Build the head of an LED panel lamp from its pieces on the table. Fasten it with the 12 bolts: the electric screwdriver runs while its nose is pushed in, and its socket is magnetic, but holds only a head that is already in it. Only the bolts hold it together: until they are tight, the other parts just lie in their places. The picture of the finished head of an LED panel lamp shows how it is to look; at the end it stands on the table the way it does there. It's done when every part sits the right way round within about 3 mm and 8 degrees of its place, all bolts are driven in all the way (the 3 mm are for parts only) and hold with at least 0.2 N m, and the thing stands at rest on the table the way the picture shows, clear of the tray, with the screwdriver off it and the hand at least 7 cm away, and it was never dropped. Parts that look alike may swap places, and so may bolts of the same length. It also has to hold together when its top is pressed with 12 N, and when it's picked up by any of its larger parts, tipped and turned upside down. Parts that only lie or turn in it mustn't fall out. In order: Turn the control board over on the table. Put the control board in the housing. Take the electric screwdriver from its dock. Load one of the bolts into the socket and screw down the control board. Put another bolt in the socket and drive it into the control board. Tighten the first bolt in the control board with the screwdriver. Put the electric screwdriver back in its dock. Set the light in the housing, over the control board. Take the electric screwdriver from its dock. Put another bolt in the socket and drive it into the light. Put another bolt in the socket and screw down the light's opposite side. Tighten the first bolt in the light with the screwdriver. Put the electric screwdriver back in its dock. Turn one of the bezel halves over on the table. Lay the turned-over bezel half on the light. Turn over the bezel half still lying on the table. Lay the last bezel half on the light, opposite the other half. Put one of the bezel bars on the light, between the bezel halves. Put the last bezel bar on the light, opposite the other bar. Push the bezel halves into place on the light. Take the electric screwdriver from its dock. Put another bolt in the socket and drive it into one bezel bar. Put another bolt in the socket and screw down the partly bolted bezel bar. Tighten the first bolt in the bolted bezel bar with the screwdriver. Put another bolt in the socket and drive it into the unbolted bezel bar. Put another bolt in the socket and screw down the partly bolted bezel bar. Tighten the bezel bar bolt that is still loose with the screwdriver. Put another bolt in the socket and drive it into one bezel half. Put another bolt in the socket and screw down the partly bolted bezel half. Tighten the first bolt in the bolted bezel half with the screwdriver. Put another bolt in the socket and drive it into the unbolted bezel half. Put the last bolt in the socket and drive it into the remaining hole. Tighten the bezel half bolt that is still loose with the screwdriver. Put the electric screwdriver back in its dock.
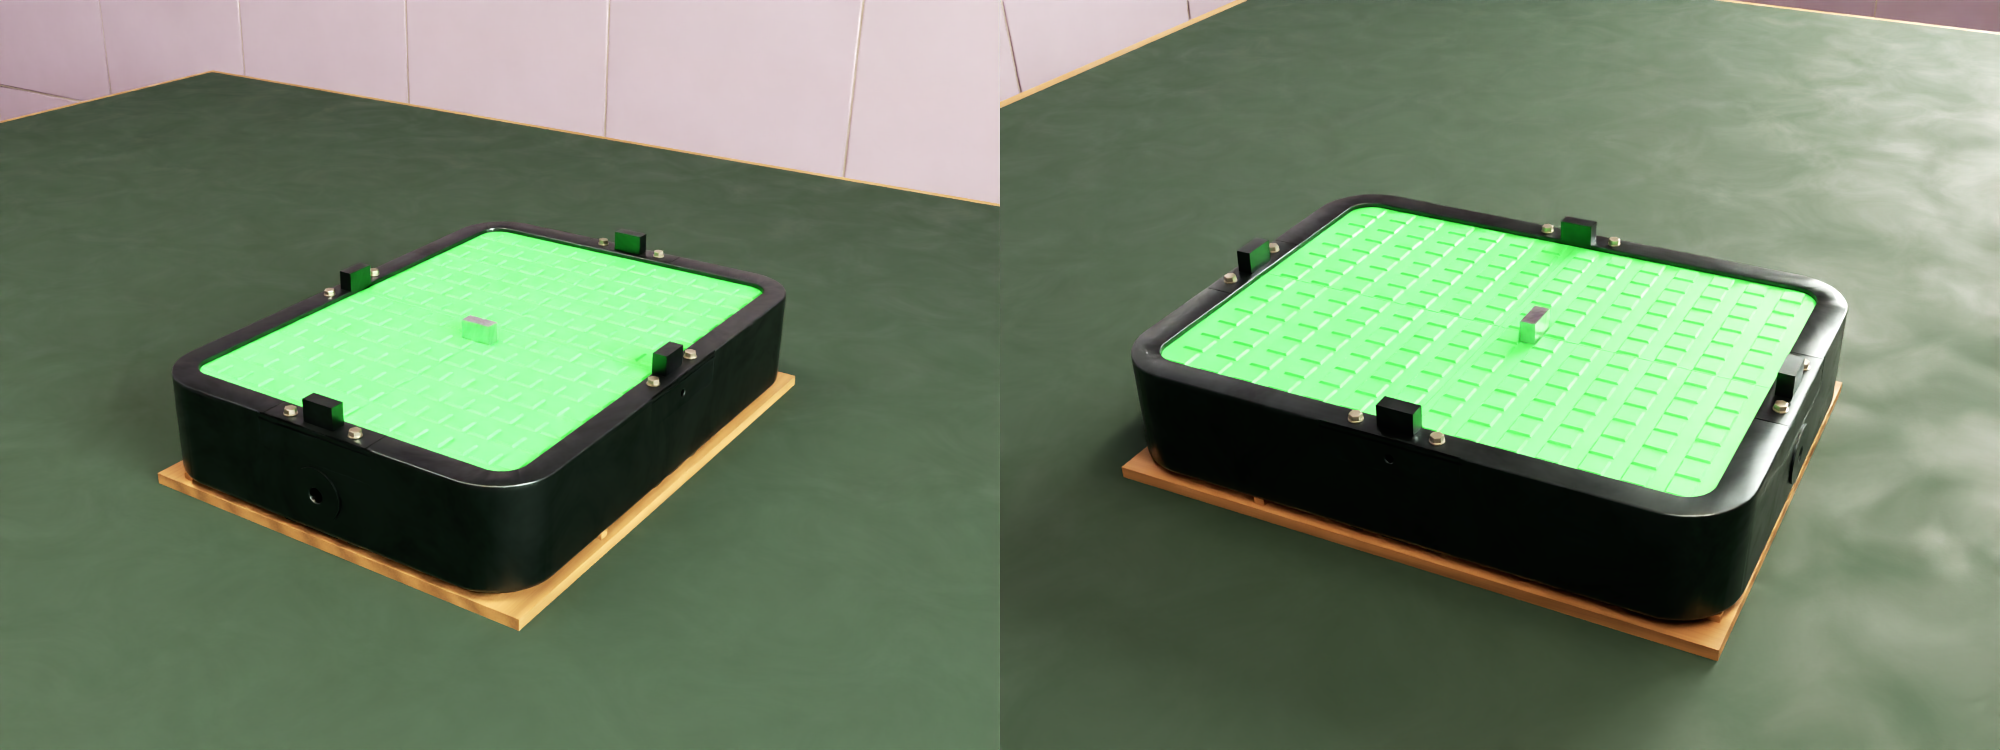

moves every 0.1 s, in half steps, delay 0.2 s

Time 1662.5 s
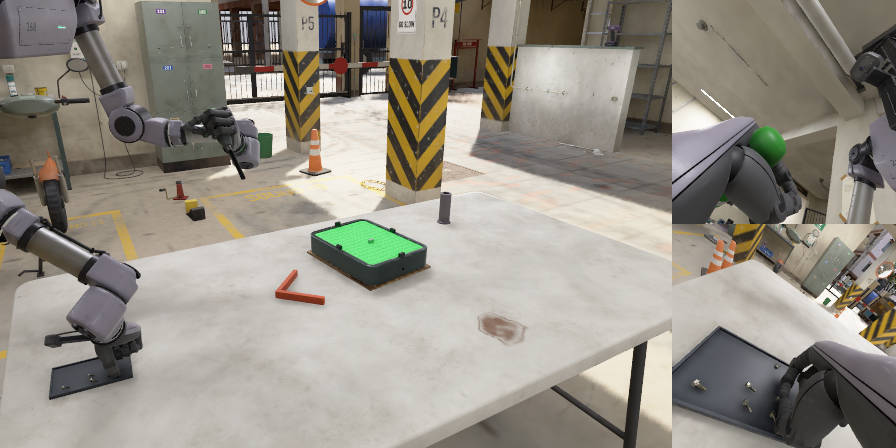C522 R382662453500600500474500597000t515540607i521551609m505544565r488542558l473539553e336559449 L411548533431483430444574537000t515478623i519472614m505457576r489461575l473464573e354558581

hold
R500500500
R500496500
R500492500
R502488500
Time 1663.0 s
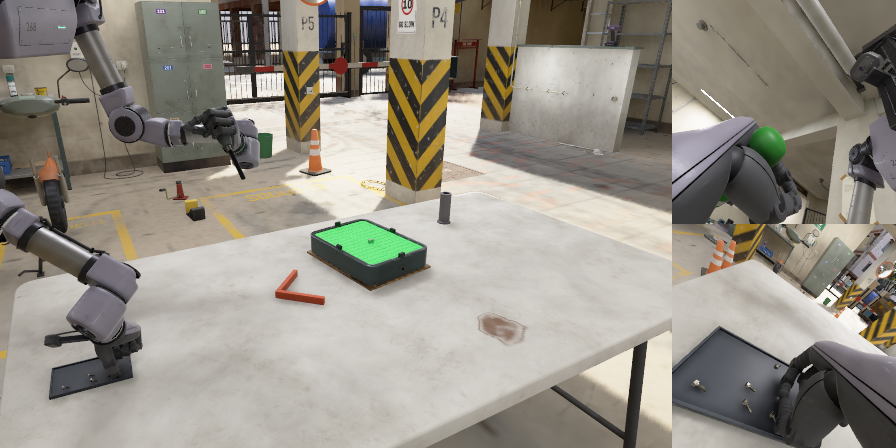C522 R382661453500600500474500597000t515540608i521550609m505544565r488542558l473539553e336559448 L411548533431483430444574537000t515478623i519472614m505457576r489461575l473464573e354558581

R502482500
R500478500
R498480500
R500484500
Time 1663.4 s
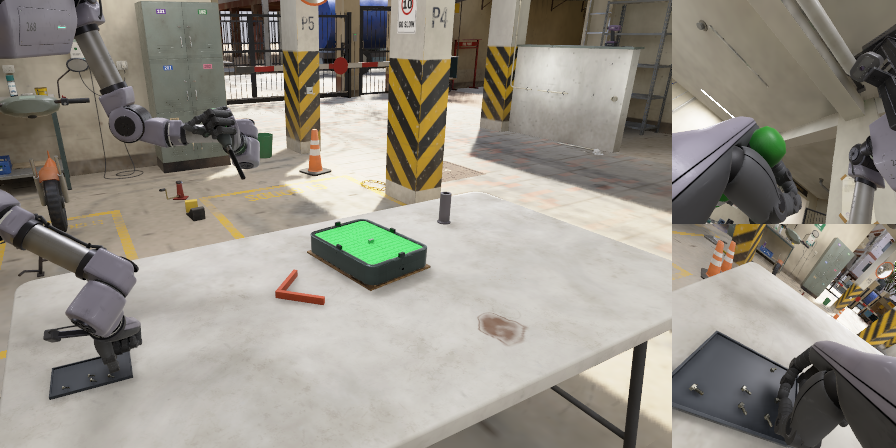C522 R382658453500600500474500597000t515540608i521550609m505544565r488542558l473539553e333559447 L411548533431483430444574537000t515478623i519472614m505457576r489461575l473464573e354558581

R500492500
hold
hold
hold
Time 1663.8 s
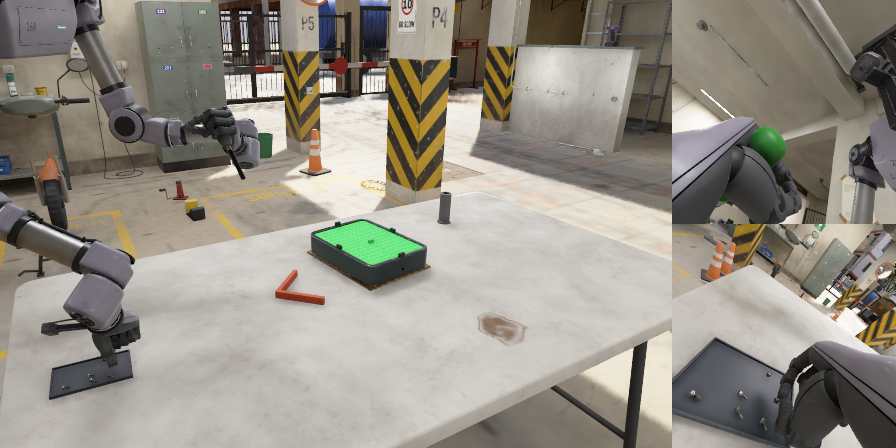C522 R382656453500600500474500597000t515540608i521550609m505544565r488542558l473539553e331559447 L411548533431483430444574537000t515478623i519472614m505457576r489461575l473464573e354558581

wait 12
Rt502503499
hold
Ri500496497
hold
hold
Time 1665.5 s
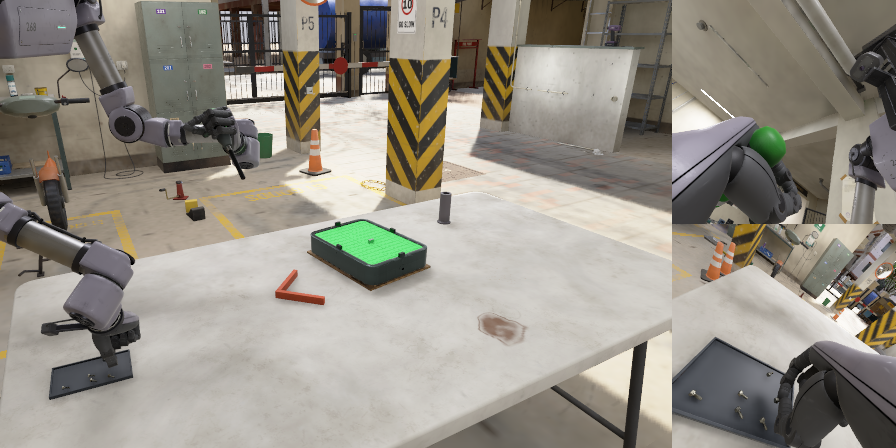C522 R382656453500600500474500597000t515540608i521550609m505544565r488542558l473539553e331559447 L411548533431483430444574537000t515478623i519472614m505457576r489461575l473464573e354558581

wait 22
R502496500
R504490501
R507482504501502504500
R514472510504506509500 L499500498
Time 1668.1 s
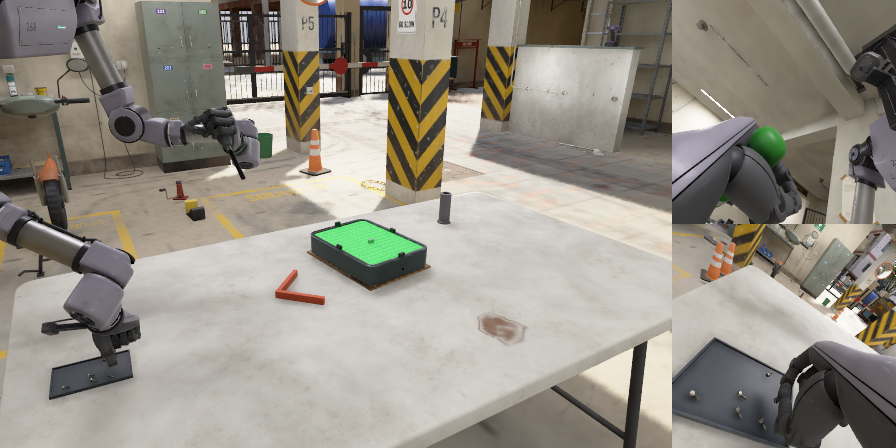C522 R383655454500600500474500597000t515540608i521550609m505544565r488542558l473539553e330559446 L411548533431483430444574537000t515478623i519472614m505457576r489461575l473464573e354558581

R524466518507512514500 L499502496
R537464527512516519500 L499502496502498499500
R543464533515520524500 L501500494
R547462536514522526500 L501500494
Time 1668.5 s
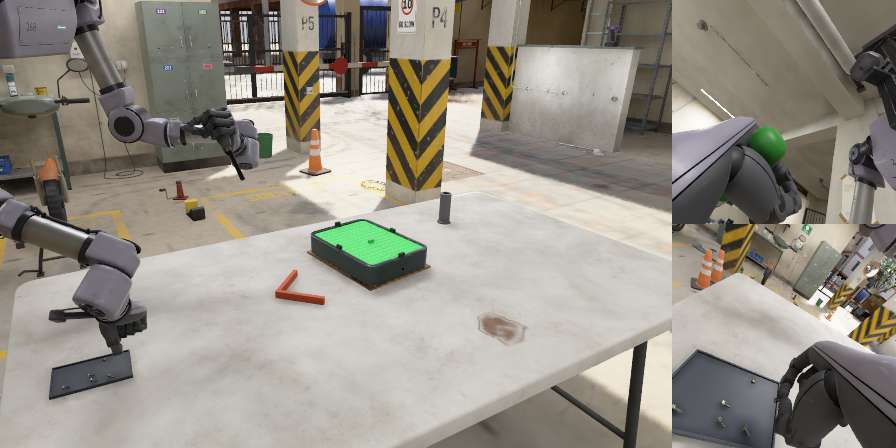C522 R387648457491599506482493598000t515540608i521550609m505544565r488542558l473539553e334559446 L411548532431483429444574537000t515478623i519472614m505457576r489461575l473464573e354558580

R545462534514522526500 L499502494502500499500
R545464534514522526500 L498502493
R545464534514522526500t501503499 L499500494502498499500
R547462536514524526500 L499500494
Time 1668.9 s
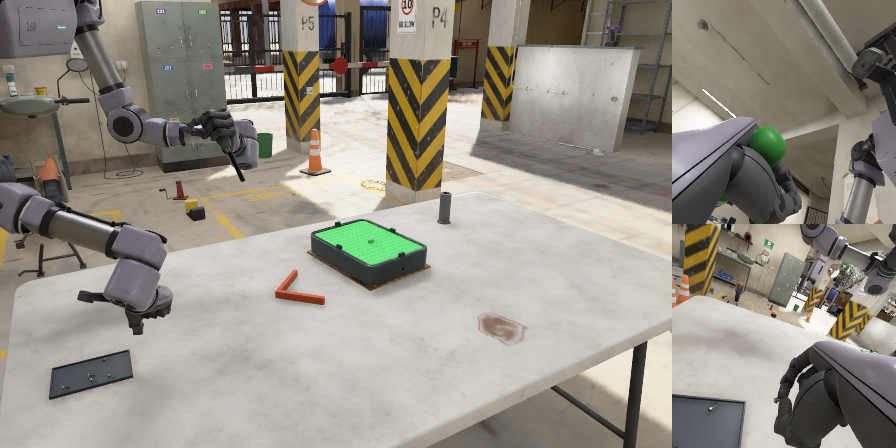C522 R396640465474595519501480598000t515540608i521550609m505544565r488542558l473539553e346558447 L411548531432484429444574537000t515478623i519472614m505457576r489461575l473464573e353558579

R545464536514524526500 L499502494
R545464536514524526500 L499502494502498499500
R545464534515522524500 L499502494
R547464536516522527500 L499502494
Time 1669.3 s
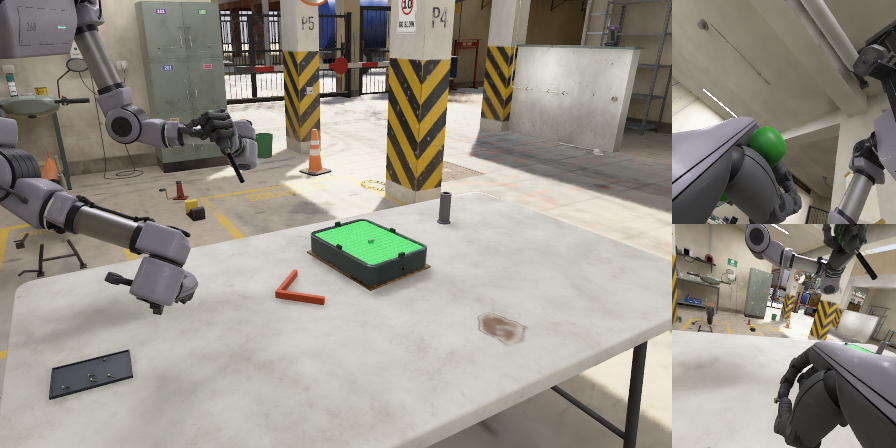C522 R405632473461585534522473594000t515540608i521550609m505544565r488542558l473539553e356556448 L411549529433484428443573537000t515478623i519472614m505457576r489461575l473464573e353558578

R547464536516522527500 L499502494
R547464536514522526500 L499500494502498499500
R543464535514524526500 L498502493
R541466535514524526500 L498502493
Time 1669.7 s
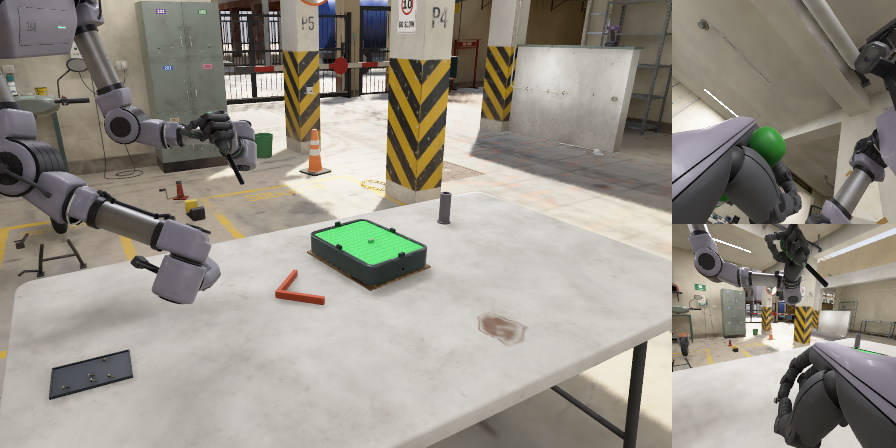C522 R415623481452572550542469585000t515540608i521550609m505544565r488542558l473539553e365553450 L410550528433485427443573537000t515478623i519472614m505457576r489461575l473464573e352559578

R543464535514524526500 L500502492502500499500
R545464536514522526500 L501500494504498499500
R543464535514522526500 L501500494
R543466535514524526500 L499502494
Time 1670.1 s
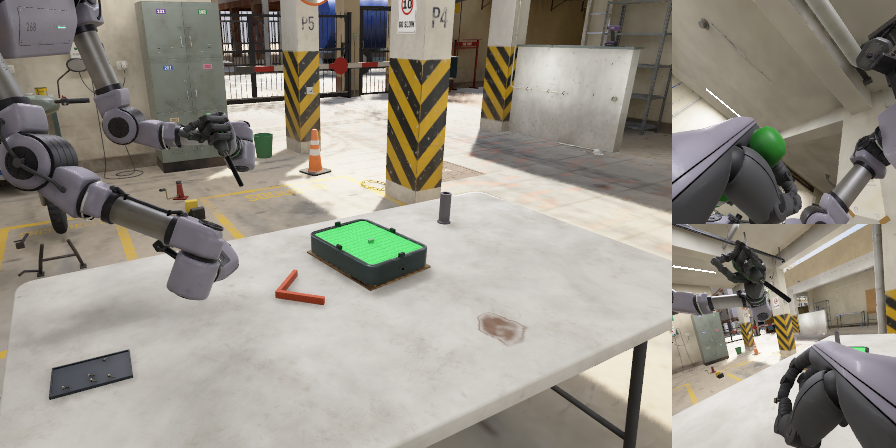C522 R424615489449556566562470573000t515540608i521550609m505544565r488542558l473539553e371551451 L410550526434486426442572538000t515478623i519472614m505457576r489461575l473464573e351559577

R545468536514524526500 L500502492
R545468536514522526500 L499500494502498499500
R542466537514522526500 L499500494
R540464537515524524500 L499502494
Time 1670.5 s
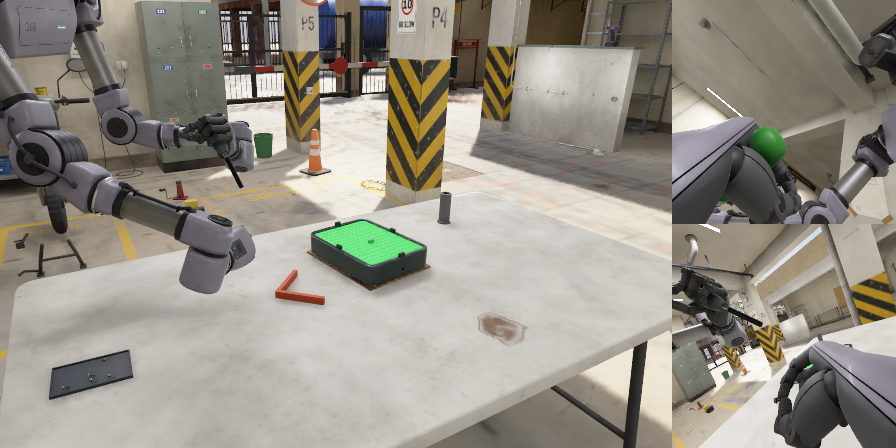C522 R434607497452538579578477558000t515540608i521550609m505544565r488542558l473539553e374550454 L410551525435486426442572538000t515478623i519472614m505457576r489461575l473464573e351559576

R539464534515524524500 L499502494
R537466534514522526500 L499502494502498499500
R535468533513520524500 L501502494
R530474528510518519500 L501502496
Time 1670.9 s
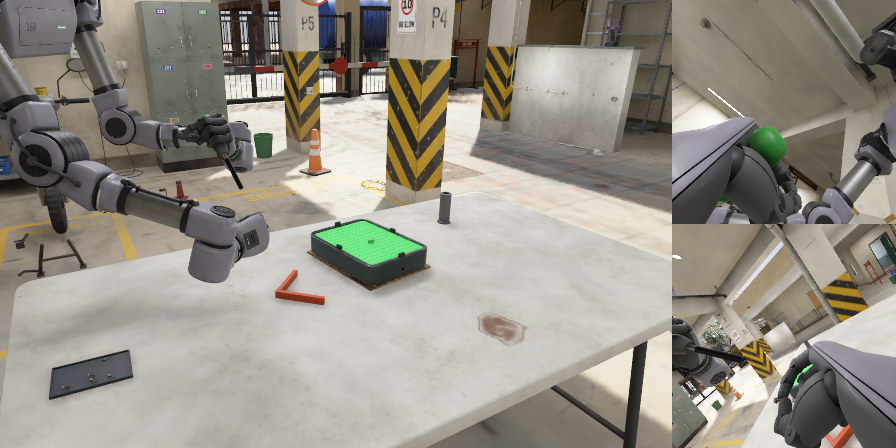C522 R443599505460521589590488543000t515540608i521550609m505544565r488542558l473539553e372552456 L410551524435487425442572538000t515478623i519472614m505457576r489461575l473464573e351559575

R522480520507514514500
R510490511504508507500
R503498503
hold
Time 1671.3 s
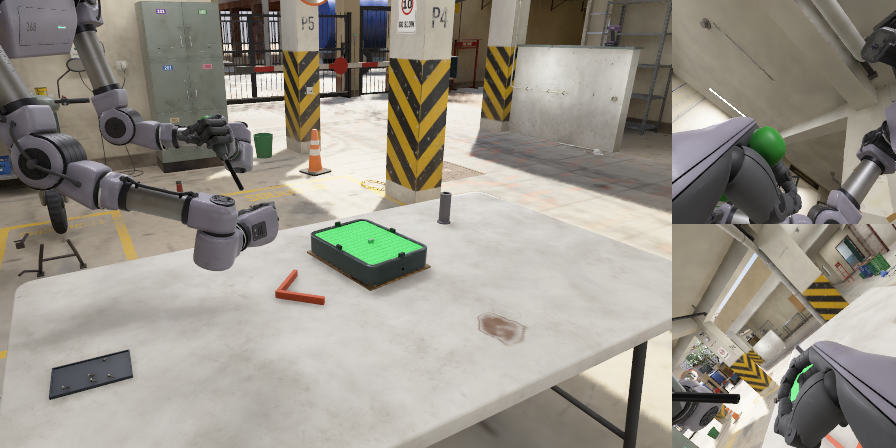C522 R448594510467512594594496533000t515540608i521550609m505544565r488542558l473539553e369554458 L410552523435487425442572538000t515478623i519472614m505457576r489461575l473464573e351559574

hold
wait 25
R500498502 Li499515487
R495494503500498502500
R486486507501496504500
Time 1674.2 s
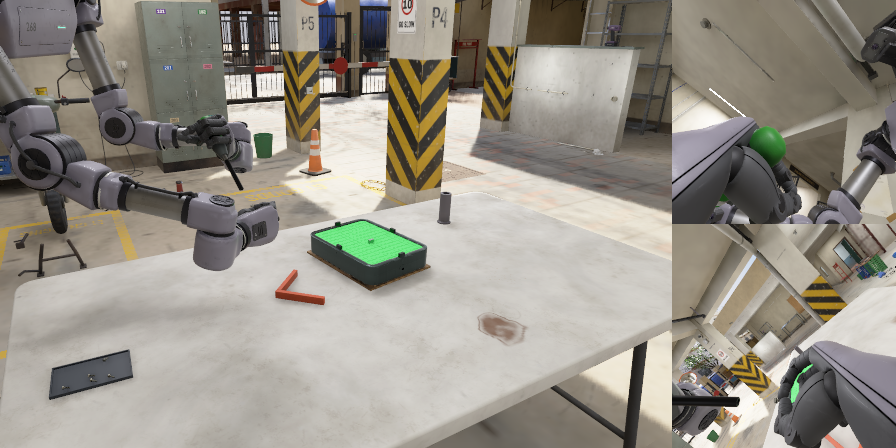C522 R448594510468512594594495533000t515540608i521550609m505544565r488542558l473539553e369554458 L410552523435487425442572538000t515478623i519472614m505457576r489461575l473464573e351559574

R481480512501494506500
R483482510
R491488504501498502500
R498496500
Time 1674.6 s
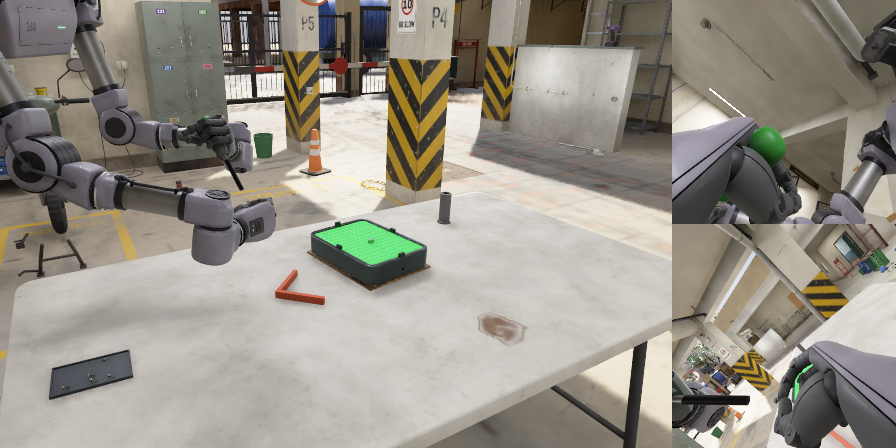C522 R445591511464511593593498536000t515540608i521550609m505544565r488542558l473539553e364556459 L410552523435487425442572538000t515478623i519472615m505457576r489461575l473464573e351559574

hold
hold
hold
hold
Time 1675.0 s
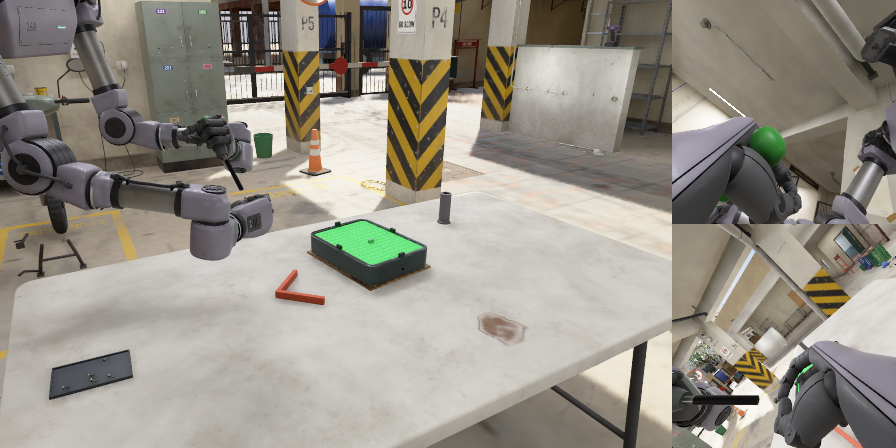C522 R444590512464510593593499536000t515540608i521550609m505544565r488542558l473539553e364556459 L410552523435487425442572538000t515478623i519472615m505457576r489461575l473464573e351559574

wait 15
R500498502498500500500
R498496501494502499500
R495494503492504498500
R493492504490506500500
R494490507488508499500
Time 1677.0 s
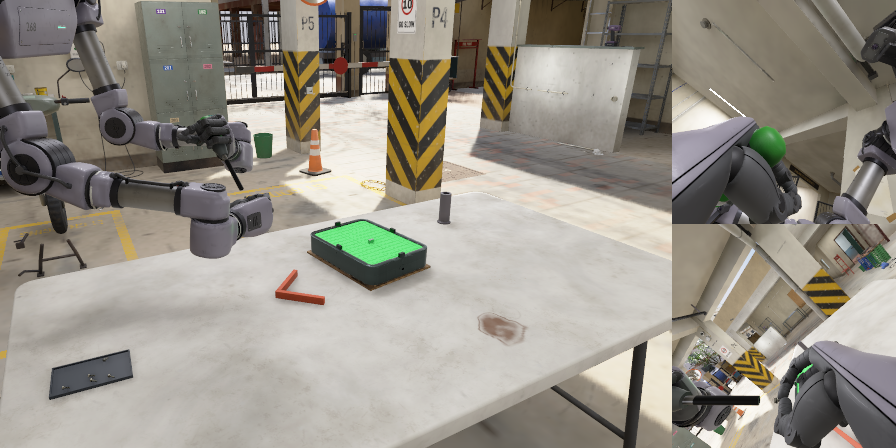C522 R444590512465513593594499535000t515540608i521550609m505544565r488542558l473539553e361557459 L410552523435487425442572538000t515478623i519472615m505457576r489461575l473464573e351559574

R492490506488508497500
R492490506488508497500
R495492505490506498500
R497494503490506500500
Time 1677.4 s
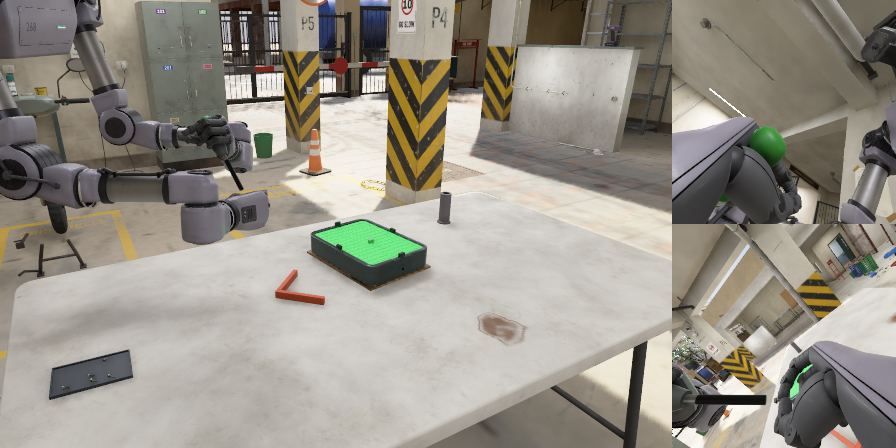C522 R442588513470521593595501530000t515540608i521550609m505544565r488542558l473539553e354559461 L410552523435487425442572538000t515478623i519472614m505457576r489461575l473464573e351559574

R497494503490506500500
R497496503492506498500
R500496502492506498500
R500498500492504500500
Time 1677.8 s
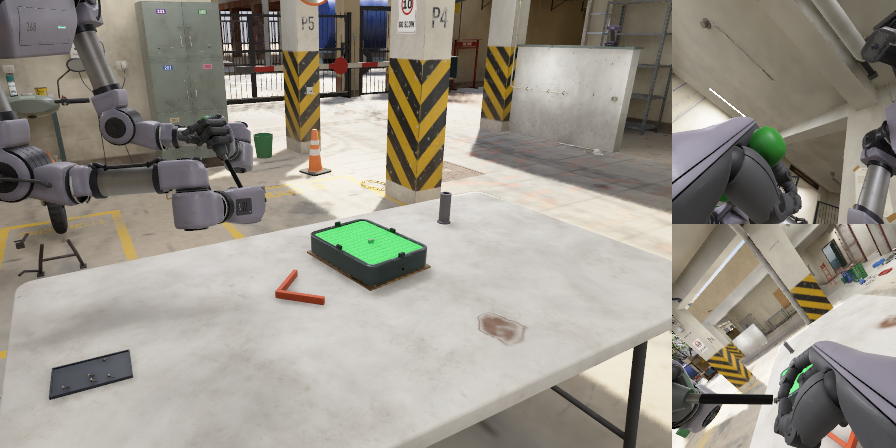C522 R442587514475528593597502526000t515540608i521550609m505544565r488542558l473539553e350560463 L410552523435487425442572538000t515478623i519472614m505457576r489461575l473464573e351559574

R500498502494504499500
R501500502494504499500
R500500502494504499500
R500500502494504501500
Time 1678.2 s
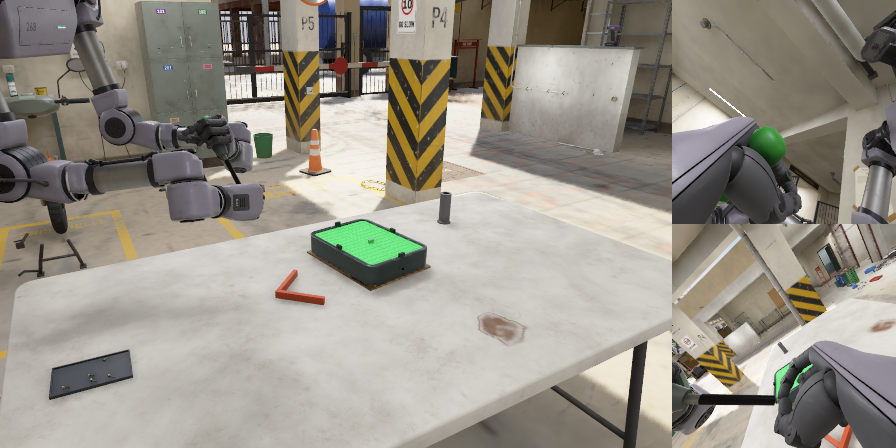C522 R442587514478533592597503522000t515540608i521550609m505544565r488542558l473539553e348561465 L410552523435487425442572538000t515478623i519472614m505457576r489461575l473464573e351559574

R500500502494504501500
R500500502494504499500
R500500502494504499500
R499498504494504499500
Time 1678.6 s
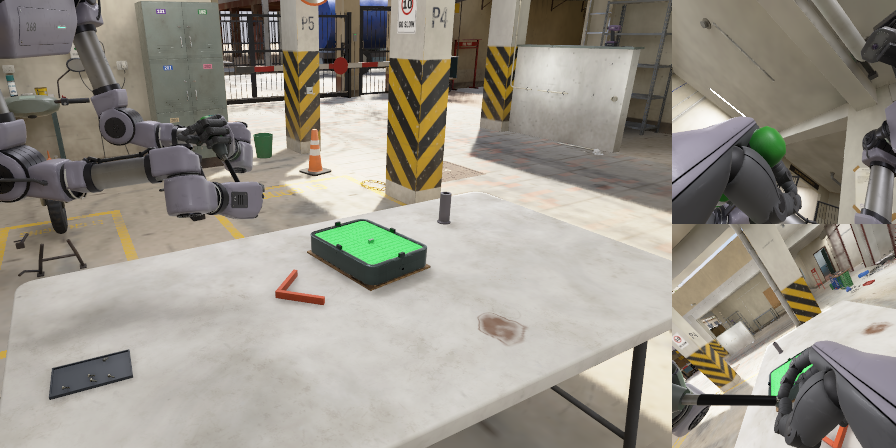C522 R442587514481537591598504519000t515540608i521550609m505544565r488542558l473539553e346561467 L410552523435487425442572538000t515478623i519472614m505457576r489461575l473464573e351559574

R499498504492504498500
R500500502492504500500
R498500501492504500500
R498498500490506500500
